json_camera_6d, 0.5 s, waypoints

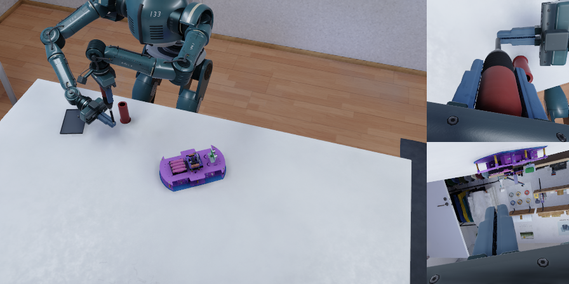R -408 -75 1792, 81 55 -21, 56 -61 56, 2. L -399 -172 1676, 1 67 74, -60 -59 55, 35. Base. Camera 1378, 0 -67 -74
{"right": {"position": [-0.408, -0.075, 1.792], "rotation": [-0.178, 0.567, 0.804, 0.560, -0.614, 0.556], "gripper": 0.002}, "left": {"position": [-0.399, -0.172, 1.676], "rotation": [-0.803, 0.447, -0.394, -0.596, -0.589, 0.546], "gripper": 0.035}, "base": [0.000, 0.000, 0.000]}

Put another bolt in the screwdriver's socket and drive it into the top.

{"right": {"position": [-0.408, -0.075, 1.791], "rotation": [-0.175, 0.569, 0.803, 0.560, -0.614, 0.557], "gripper": 0.000}, "left": {"position": [-0.400, -0.171, 1.675], "rotation": [-0.834, 0.416, -0.362, -0.552, -0.619, 0.559], "gripper": 0.000}, "base": [0.000, 0.000, 0.000]}
